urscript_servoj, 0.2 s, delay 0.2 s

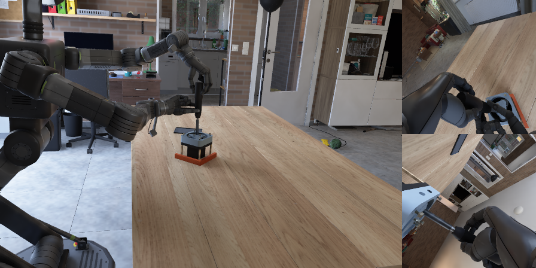R joints 70 17 -91 95 -28 -57 8, 609 46 210, 97 -25 1, 25 97 2, 22, tips 14 26 124, 23 64 125, 5 64 125, -10 43 56, -22 42 51. L joints 90 20 -66 75 65 -77 22, 615 41 291, 2 1 -100, -87 49 -1, 25, tips 17 -25 124, 25 -64 125, 7 -66 125, -10 -43 56, -22 -42 51. Torso joints 270. Base. Camera 339 -1270 536, 21 93 -31, 98 -20 5
servoj([1.2149, 0.2949, -1.5834, 1.6528, -0.4961, -0.9909, 0.1378]) # right
rq_move(195) # right
set_thumb([0.014, 0.026, 0.124]) # right
set_index([0.023, 0.064, 0.125]) # right
set_middle([0.005, 0.064, 0.125]) # right
set_ring([-0.010, 0.043, 0.056]) # right
set_little([-0.022, 0.042, 0.051]) # right
servoj([1.5773, 0.3454, -1.1565, 1.3128, 1.1383, -1.3431, 0.3869]) # left
rq_move(188) # left
set_thumb([0.017, -0.025, 0.124]) # left
set_index([0.025, -0.064, 0.125]) # left
set_middle([0.007, -0.066, 0.125]) # left
set_ring([-0.010, -0.043, 0.056]) # left
set_little([-0.022, -0.042, 0.051]) # left
set_torso([0.270])
set_base([0.000, 0.000, 0.0000])

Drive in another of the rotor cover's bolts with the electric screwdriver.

servoj([0.9886, 0.2650, -1.3001, 1.6495, -0.5414, -0.8707, -0.1206]) # right
rq_move(234) # right
set_thumb([0.021, 0.070, 0.103]) # right
set_index([0.020, 0.043, 0.117]) # right
set_middle([0.005, 0.043, 0.115]) # right
set_little([-0.021, 0.041, 0.052]) # right
servoj([1.4272, 0.2607, -0.8862, 1.3140, 0.9361, -1.4947, 0.2957]) # left
rq_move(228) # left
set_thumb([0.021, -0.066, 0.105]) # left
set_index([0.021, -0.043, 0.117]) # left
set_middle([0.005, -0.045, 0.115]) # left
set_ring([-0.010, -0.043, 0.055]) # left
set_little([-0.021, -0.042, 0.050]) # left
set_base([0.000, 0.000, -0.0010])
